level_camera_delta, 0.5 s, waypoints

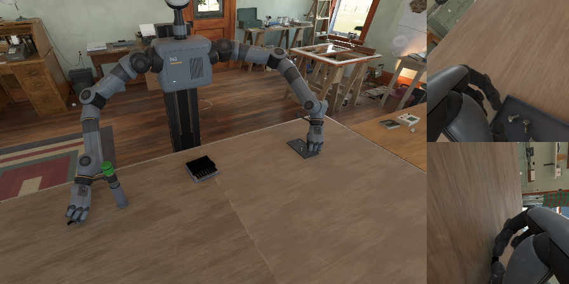R -548 715 460, -52 73 -45, 55 -12 -83, 1, tips 17 32 108, 25 55 109, 6 45 64, -14 42 56. L 485 698 837, -1 100 0, 12 0 99, 5, tips 17 -31 108, 25 -61 109, 6 -44 75, -13 -40 67. Base. Camera 722, -1 60 80, 100 2 0

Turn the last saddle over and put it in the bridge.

R500500500500500500499t502505498i499495497m500500500r500500500 L500500500500500500499t500500500i500500500m500500500r500500500 B500500500
